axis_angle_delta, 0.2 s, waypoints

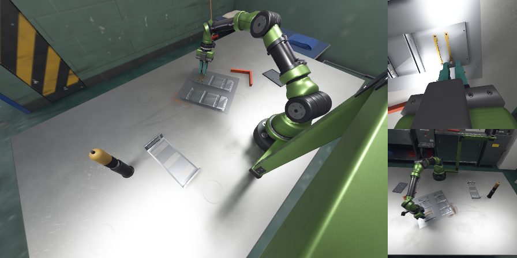R 550 -78 26, -7 19 -98, 89 45 2, 16. Camera 31 455 531, 39 -35 -85, -66 -75 0

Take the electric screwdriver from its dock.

position: 0.0 0.0 0.5; rotation: -0.96 -0.27 0.09 0.4; gripper: 2.6
